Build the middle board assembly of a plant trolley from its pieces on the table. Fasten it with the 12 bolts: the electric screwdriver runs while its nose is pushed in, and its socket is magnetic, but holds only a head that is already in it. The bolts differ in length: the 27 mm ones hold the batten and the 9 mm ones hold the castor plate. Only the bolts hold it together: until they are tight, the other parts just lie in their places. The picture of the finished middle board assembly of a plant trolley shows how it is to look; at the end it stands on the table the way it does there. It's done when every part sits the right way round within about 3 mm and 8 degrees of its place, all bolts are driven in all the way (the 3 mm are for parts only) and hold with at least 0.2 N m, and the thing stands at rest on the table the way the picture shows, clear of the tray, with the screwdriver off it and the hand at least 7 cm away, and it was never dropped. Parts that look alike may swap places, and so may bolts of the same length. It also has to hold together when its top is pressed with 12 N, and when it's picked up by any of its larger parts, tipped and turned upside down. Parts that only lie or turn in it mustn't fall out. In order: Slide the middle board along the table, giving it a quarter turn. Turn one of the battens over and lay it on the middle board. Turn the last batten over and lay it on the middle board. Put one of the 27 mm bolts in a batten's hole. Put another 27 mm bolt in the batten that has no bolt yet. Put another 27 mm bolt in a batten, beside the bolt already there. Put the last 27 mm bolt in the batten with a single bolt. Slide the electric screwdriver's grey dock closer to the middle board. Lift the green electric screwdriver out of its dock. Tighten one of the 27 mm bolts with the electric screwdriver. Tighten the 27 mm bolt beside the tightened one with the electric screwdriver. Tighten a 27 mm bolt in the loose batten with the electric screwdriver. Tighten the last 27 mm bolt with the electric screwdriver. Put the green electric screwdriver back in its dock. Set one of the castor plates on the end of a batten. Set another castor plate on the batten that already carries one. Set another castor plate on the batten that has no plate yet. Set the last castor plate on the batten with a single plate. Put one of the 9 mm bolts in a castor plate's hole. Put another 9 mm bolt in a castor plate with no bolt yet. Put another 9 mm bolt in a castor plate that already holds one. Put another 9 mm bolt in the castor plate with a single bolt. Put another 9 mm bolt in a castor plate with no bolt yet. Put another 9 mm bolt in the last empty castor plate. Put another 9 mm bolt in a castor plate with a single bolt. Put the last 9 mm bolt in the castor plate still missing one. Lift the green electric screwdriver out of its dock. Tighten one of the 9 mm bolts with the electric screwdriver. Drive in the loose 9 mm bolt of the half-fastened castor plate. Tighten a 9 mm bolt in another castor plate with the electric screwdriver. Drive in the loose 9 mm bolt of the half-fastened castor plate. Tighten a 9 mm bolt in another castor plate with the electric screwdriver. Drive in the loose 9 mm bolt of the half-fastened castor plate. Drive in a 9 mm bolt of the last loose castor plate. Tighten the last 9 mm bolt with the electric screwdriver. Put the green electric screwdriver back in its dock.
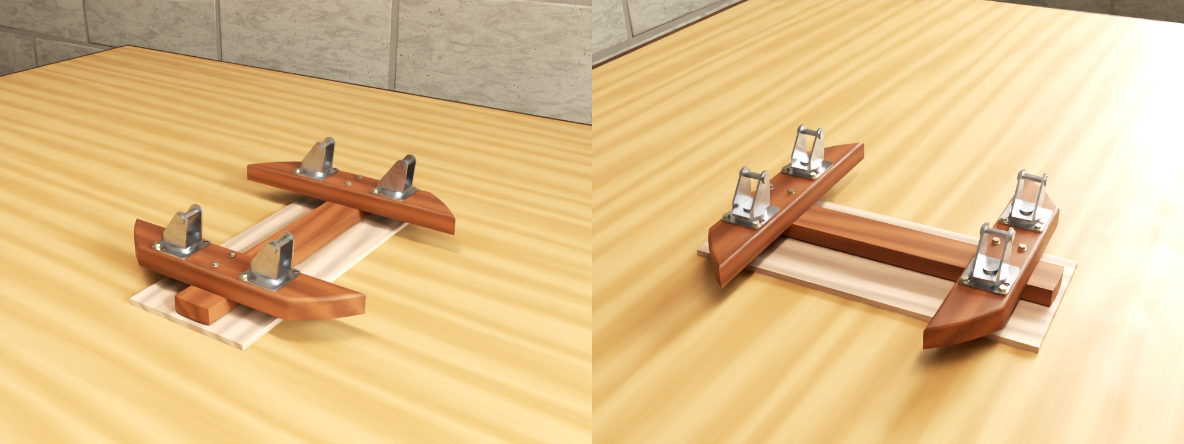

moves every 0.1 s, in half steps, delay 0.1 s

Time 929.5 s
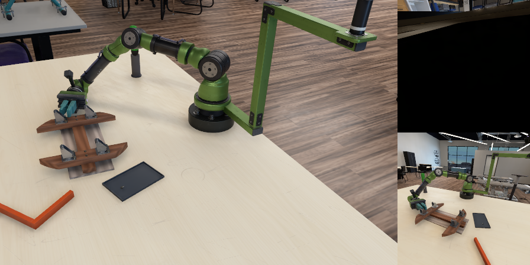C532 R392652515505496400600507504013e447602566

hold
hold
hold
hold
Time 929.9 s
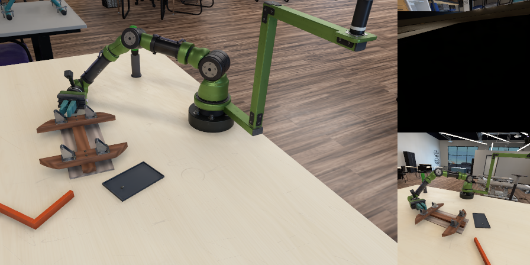C532 R392652515505496400600507504013e447602566

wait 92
R498496506
R498490511
R500478516501500498500
R501464514503498497500
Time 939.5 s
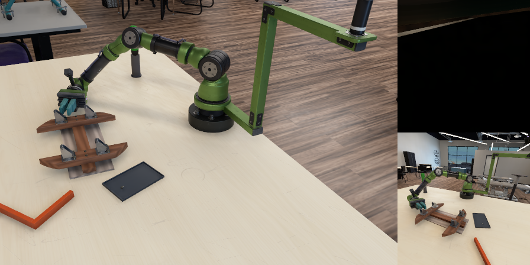C532 R392651517505496400600507504013e447602567

R506456500508496494500
R510454477515492489500
R515460452525490484500
R521470433533488478500
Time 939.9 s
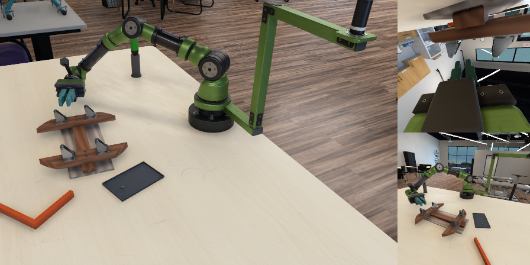C532 R393641515509504400600500509013e449592565

R529474422538488475500
R536480414542488476500
R540484412544490477500
R543488415544494480500
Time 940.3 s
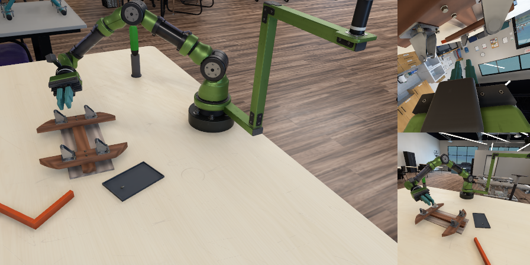C532 R400636497520531407597478514013e451575549

R546492418547498483500
R550496422547498486500
R553500424546500490500
R556504424546504493500
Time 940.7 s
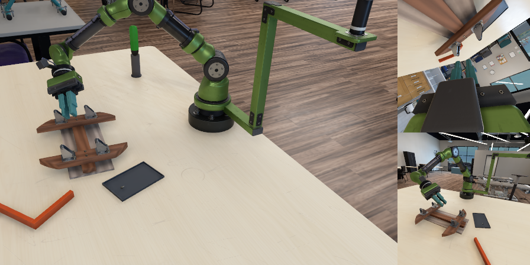C532 R411635479527558423593463505013e460562530

R559512427546508496500
R562518432545510500500
R565522438543512503500
R568524440540512506500
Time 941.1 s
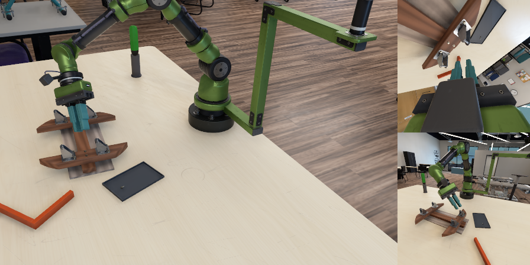C532 R424638464524580445592463486013e473553515

R567530445538514512500
R566534449535516515500
R569538452529518518500
R572540454527518521500
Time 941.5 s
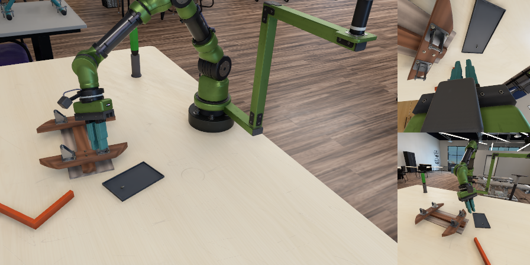C532 R439645452511594467592477467013e487549505

R570540460524516521500
R562540466518516522500
R541538480511512515500
R521532492506506508500
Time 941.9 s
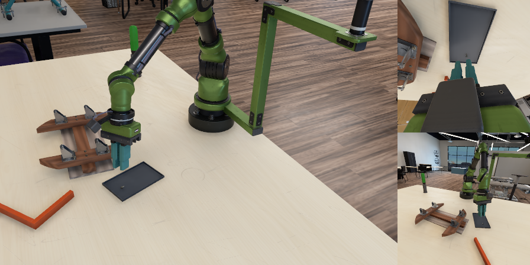C532 R453653443493598482589498455013e501549496

R507520498
hold
hold
hold
hold
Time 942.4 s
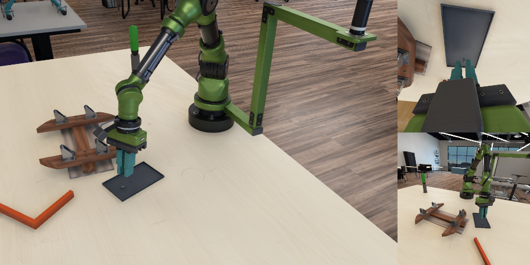C532 R454657443491598484588501453013e503550493

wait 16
R498504496
R497508492
R492516485
R487526478
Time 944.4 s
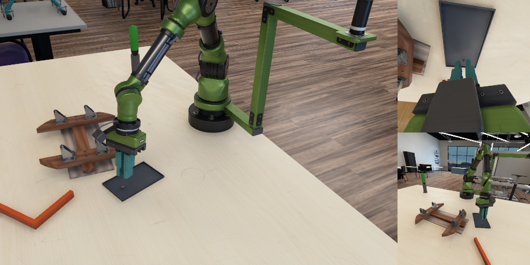C532 R454658442491598484588501453013e503551492

R489528477
R490526478
R492522485
R494518495
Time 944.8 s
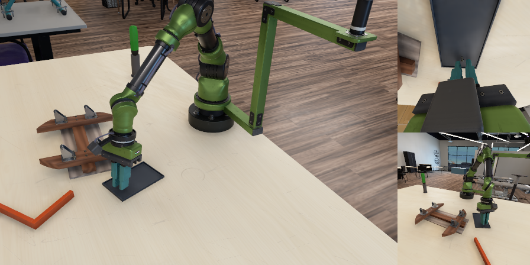C532 R451664437491598484588501453013e500556486

R498510499
R500506500
R500504500
hold
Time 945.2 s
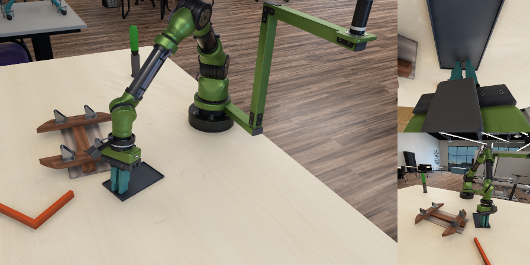C532 R451666437491598484588501453013e499558485

R500500500500500500487
hold
hold
hold
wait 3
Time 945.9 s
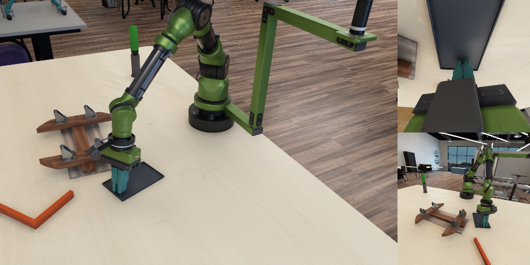C532 R451666437491598484588501453006e499558485

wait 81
R500498500
R499490502
R497478503496502499500
R493460508488506495500
R485446517478508489500
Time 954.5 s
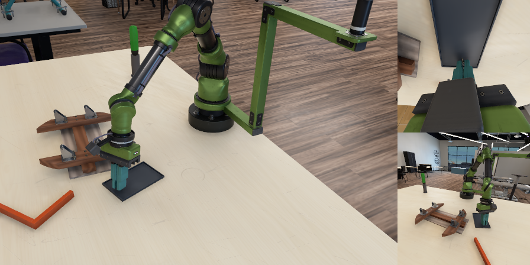C532 R451663437492598482588499452006e499556486

R478438528466510484500
R470434540456510480500
R467436553455502482500
R466438566458492487500
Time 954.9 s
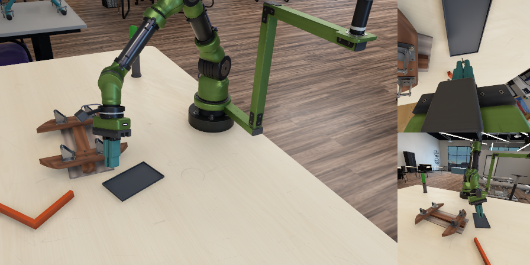C532 R445649445501590456583475450006e492548503

R468444576463480494500
R470452586463470502500
R476460591460464512500
R480468592455464521500
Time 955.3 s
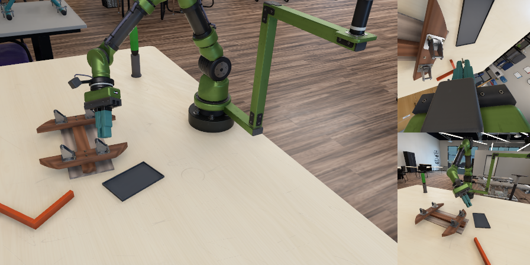C532 R438637462512574434589462474006e487544519

R485478593451468529500
R485486593446474535500
R483492595443482540500
R482496596445490542500
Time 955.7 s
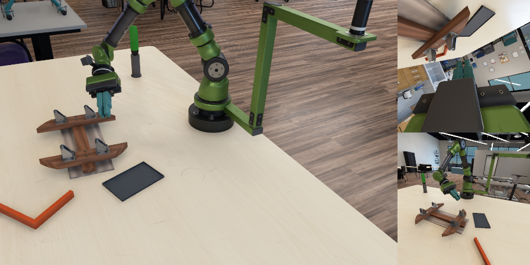C532 R435633483514547413598480505006e479546532

R481500595447496539500
R476506594453502536500
R469514593462506528500
R462520589472506520500e462566576
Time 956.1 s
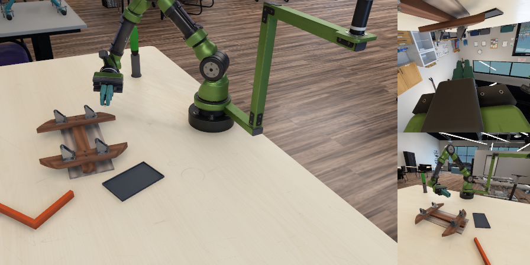C532 R430633503506515401599511508006e467556551

R456526584484504510500e465562549
R452530575493504499500e465558525
R456534560498502493500
R462536544502500491500
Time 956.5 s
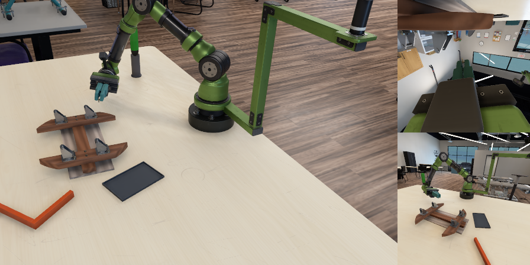C532 R420639521503503400599517503006e459570563

R472536529502498491500
R484536512
R490532499
R495524493
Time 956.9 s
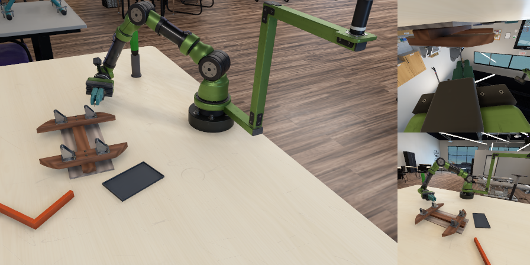C532 R415647526504504400599512505006e455580567

R498516493501500498500
R500510497
hold
hold
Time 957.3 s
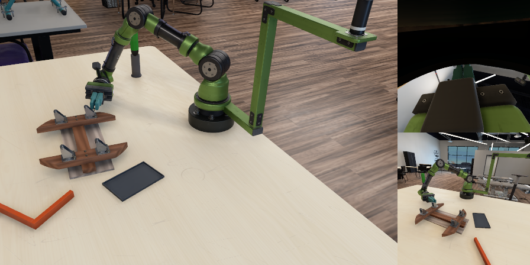C532 R415650525504504400599511505006e453583566

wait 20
R498502499
hold
R498504499
hold
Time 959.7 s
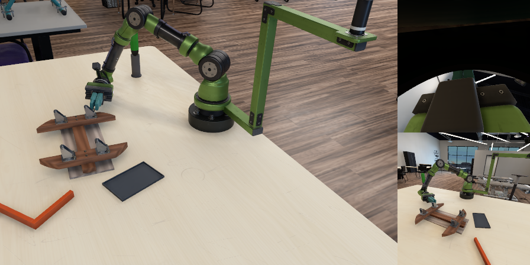C532 R415650525504505400599511505006e453583566

R501504498
R501506498
hold
hold
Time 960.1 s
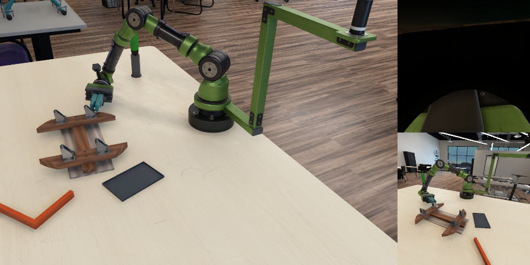C532 R415651525504504400599511505006e452584566

hold
R502502501
hold
R503504500
R504502501
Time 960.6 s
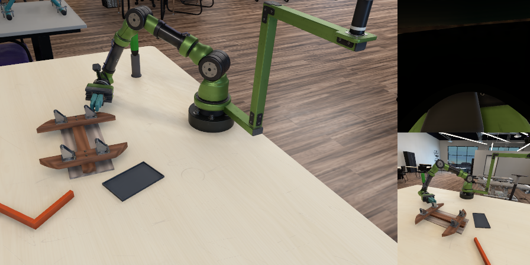C532 R415651525504504400599511504006e452584566

hold
R504504501
R503504500
hold
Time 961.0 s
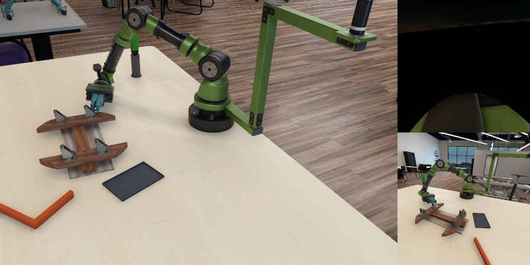C532 R415651525504504400599512504006e453584567

hold
R500504500501500496500
R497506500502500491500
R496506499502500489500
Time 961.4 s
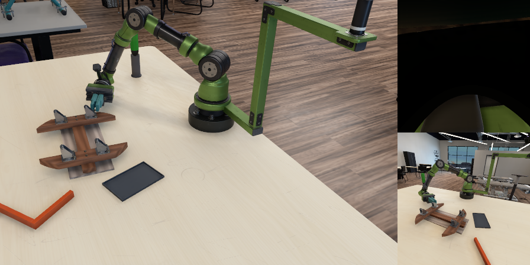C532 R415651525504504400599509504006e452584567

R496506499502500491500
R497506500502500494500
R500506500
hold
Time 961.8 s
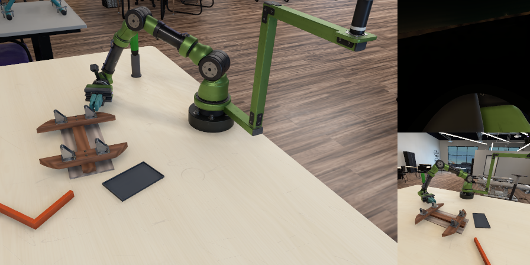C532 R414651525504503400600503504006e452585566

hold
hold
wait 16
R500502500
R500498500
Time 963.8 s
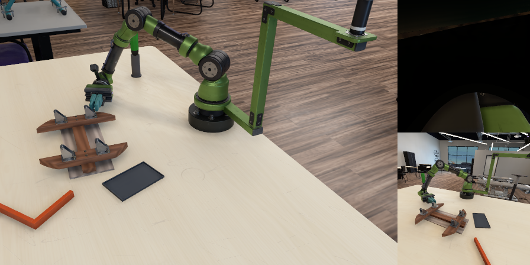C532 R414651525504504400600503504006e452585566

R500498500500500506500
R500498500501500514500
R500500500499500513500
R500502500499500507500
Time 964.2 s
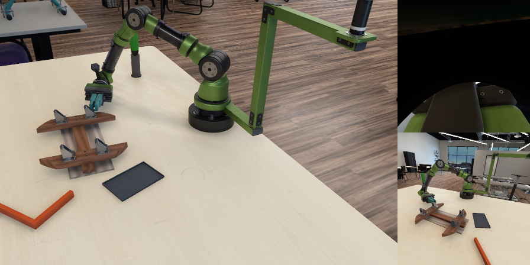C532 R414651525504505400599510504006e452584566

R501504498
R501502498
R503502500
R504502501
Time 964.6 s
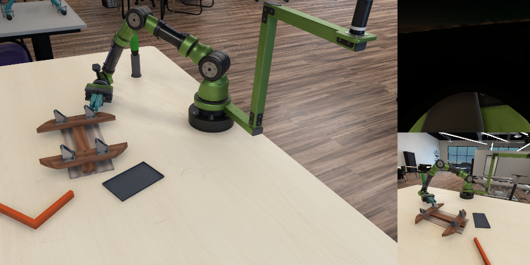C532 R414651525504504400599512504006e452584566

hold
R504502498
R504504498
R504502501
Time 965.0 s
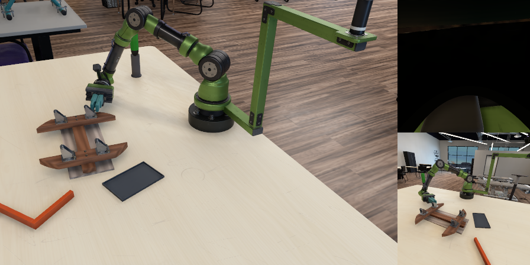C532 R415652525504504400599512504006e452584566

hold
R503500500
hold
hold
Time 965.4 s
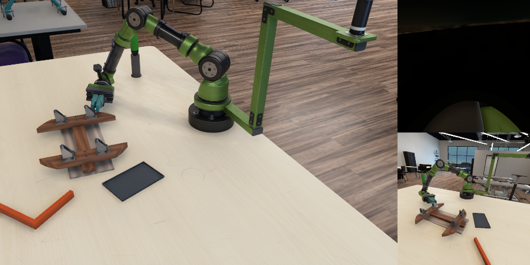C532 R415652525503504400599512504006e453584566

R500502500501498496500
R497502500501498493500
R497502500501500490500
R496502499499500489500
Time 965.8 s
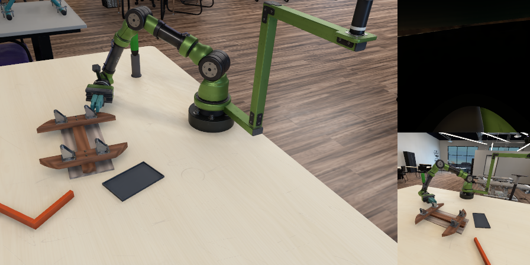C532 R415652525505505400600508505006e452584566

R497502500499500492500
hold
hold
hold
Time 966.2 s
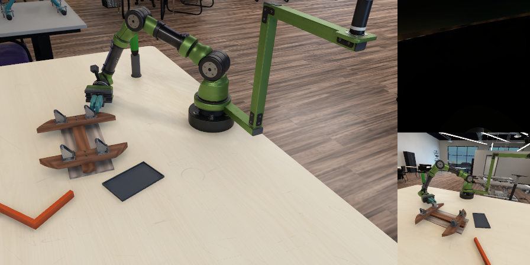C532 R415652525505504400600503505006e452585566

hold
hold
hold
R500498500500500500514
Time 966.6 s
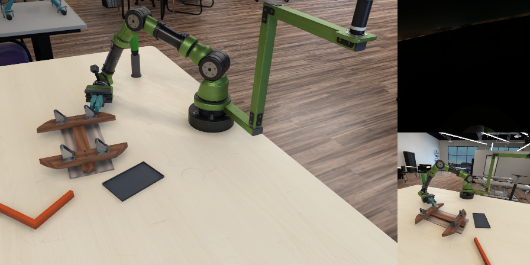C532 R415652525505504400600503505006e452585566

R500498500500500500507
R500500500
hold
hold
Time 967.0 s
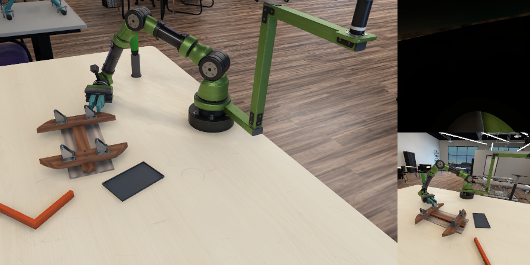C532 R415652525505504400600503505017e452585566

hold
hold
hold
hold
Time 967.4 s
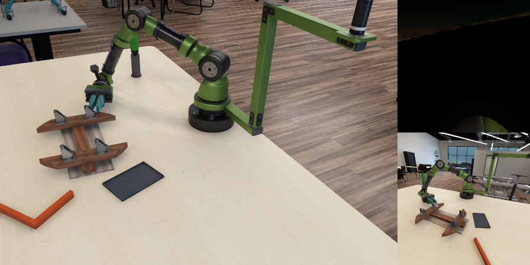C532 R415652525505504400600503505013e452585566

hold
hold
hold
hold
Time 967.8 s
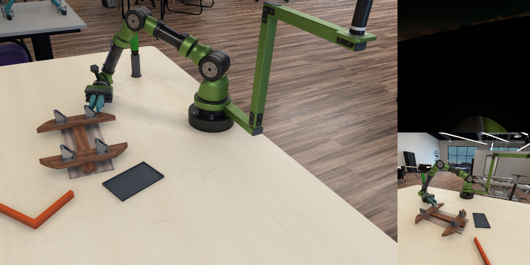C532 R415652525505504400600503505013e452585566

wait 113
R499496504
R498492511
R500478521502502501500
R502462528505502504540
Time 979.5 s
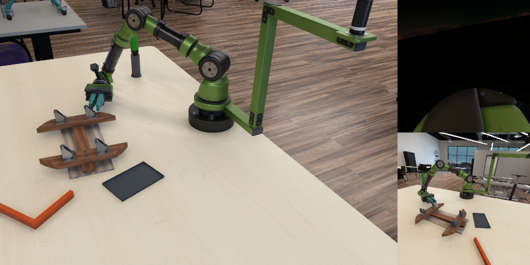C532 R414651526504504400600503505013e452585566

R503454540512504511540e525450498
R503454554522510517540e529438483
R506464572534512525540
R510474589544514531540
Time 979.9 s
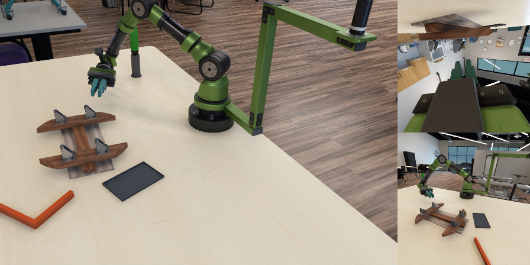C532 R415641537498518402599513500017e457574565

R516482602553514533540
R524486606559510530527
R529488606560506526500
R532486606559502520500
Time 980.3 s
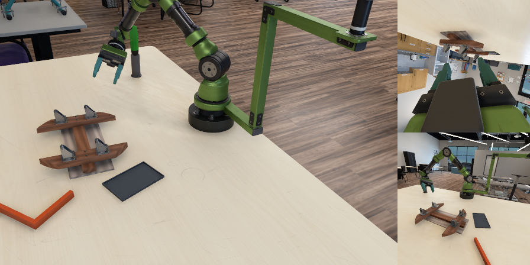C532 R419637559481553417593536502066e469559562

R534484607560500513500
R537484607561496506500
R539482604559494499500
R541482605558492495500
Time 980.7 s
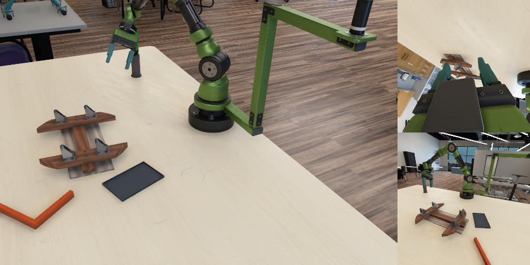C532 R427634583476582449590539521066e479549557

R546482605555488489500
R550480603553488482500e506492481
R547482595545488479500
R538486587534490479500
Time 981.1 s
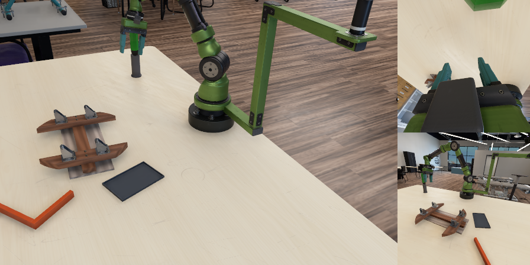C532 R438629605487598484590518540066e484546553

R523492576523492483500
R507496562515496486500
R497500543509498492500
R493502526
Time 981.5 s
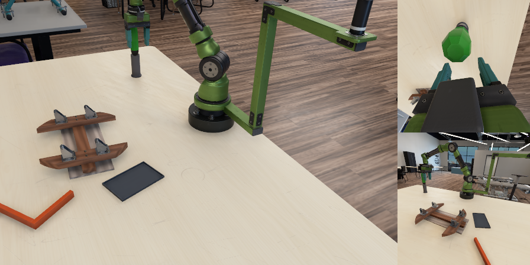C532 R441628621499600499589501546066e480549555

R495502512
hold
hold
hold
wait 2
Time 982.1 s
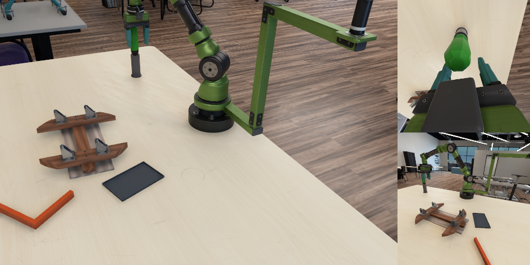C532 R441628623500600500588500547066e478550557

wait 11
R497500503500504500500
R495500509500508500500
R490502518500516500500
R485504524500524500500
R483506528500526500500
